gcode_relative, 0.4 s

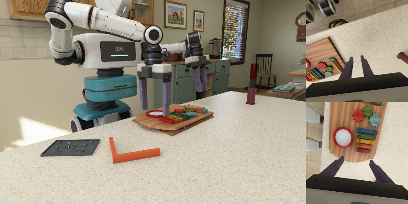R 508 -87 80, 0 1 -100, 100 5 0, 102. L 457 285 99, 26 0 -97, 15 99 4, 30. Base. Camera 1026 -543 283, -73 63 -25, 66 75 -2

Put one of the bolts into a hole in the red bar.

T1 G91 G1 X-18.6 Y-87.2 Z-2.1 A0.2 B-0.1 C0.1 S111.4
